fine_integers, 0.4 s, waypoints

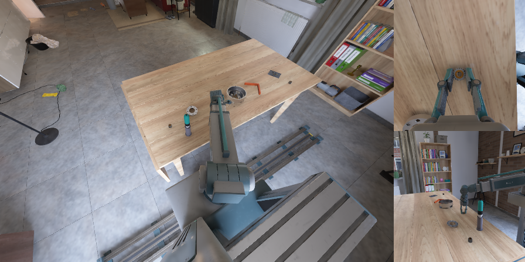R 481 -320 31, -4 -19 -98, -98 20 0, 26. Base. Camera 14 136 844, 45 -26 -85, -50 -87 0
48107,-31985,3109,18809,-23137,1852,2613,0,0,0

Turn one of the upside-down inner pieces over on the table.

48037,-32399,3215,20516,-25221,-1514,1470,11,-57,0
